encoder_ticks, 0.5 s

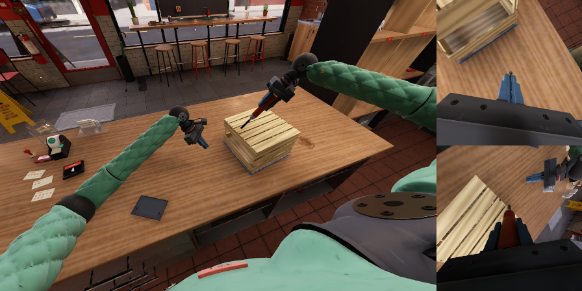R joints 35 84 -31 117 -73 68 -129, 643 -456 1127, 22 50 -84, 33 77 55, 30. L joints 51 15 -60 96 75 -88 118, 682 -174 934, -23 -45 -86, -77 63 -12, 2. Torso joints 762. Base. Head -21 46. Camera 138 -36 1522, 64 -25 -72, -36 -93 0
2441,3000,1690,3384,1214,2826,580,30,2624,2217,1360,3144,2903,1048,3386,2,762,0,0,2048,1806,2571

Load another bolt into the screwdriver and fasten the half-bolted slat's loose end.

2389,2975,1685,3430,1236,2669,596,21,2634,2145,1390,3068,2918,1068,3531,0,762,0,0,2048,1807,2571
